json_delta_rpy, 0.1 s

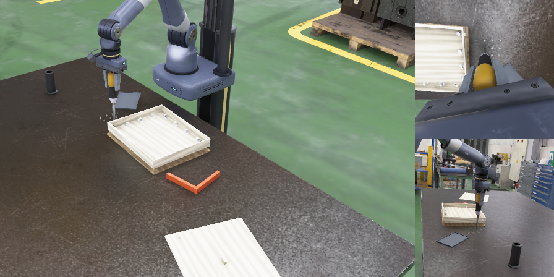R 542 151 167, 0 0 -100, 29 -96 0, 36. Base. Camera 1514 1648 1062, -60 -59 -54, -73 68 5

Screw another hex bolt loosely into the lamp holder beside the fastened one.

{"arm": {"grip": 0.00}}
